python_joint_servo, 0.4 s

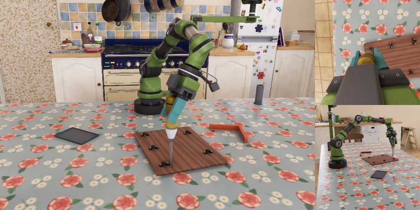R joints -28 48 -32 60 -27 85 60, 562 18 173, 13 -43 -89, -98 -22 -4, 41. Camera 1259 -83 433, -95 9 -31, 9 100 1
arm.servo_j([-0.487, 0.835, -0.567, 1.045, -0.476, 1.483, 1.050])
arm.gripper.move(0.041)

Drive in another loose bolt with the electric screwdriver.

arm.servo_j([-0.490, 0.836, -0.570, 1.043, -0.481, 1.487, 1.049])
arm.gripper.move(0.001)
